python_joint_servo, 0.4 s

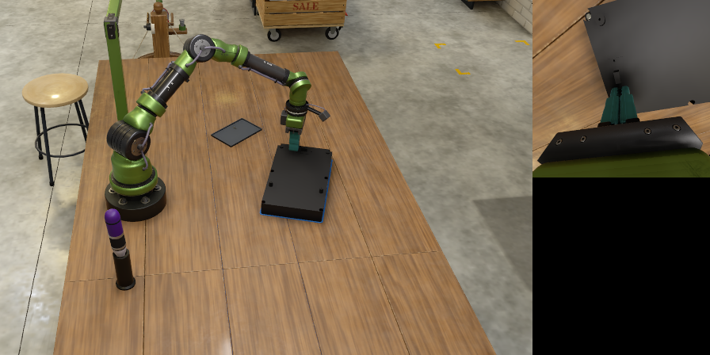R joints -41 50 -37 79 -128 -73 38, 485 160 815, -1 0 -100, -33 -94 0, 6. Camera 143 -1389 1902, 13 78 -61, 99 -14 3
arm.servo_j([-0.713, 0.873, -0.649, 1.372, -2.233, -1.279, 0.672])
arm.gripper.move(0.006)

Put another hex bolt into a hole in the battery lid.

arm.servo_j([-0.764, 0.924, -0.750, 1.345, -2.118, -1.321, 1.360])
arm.gripper.move(0.000)
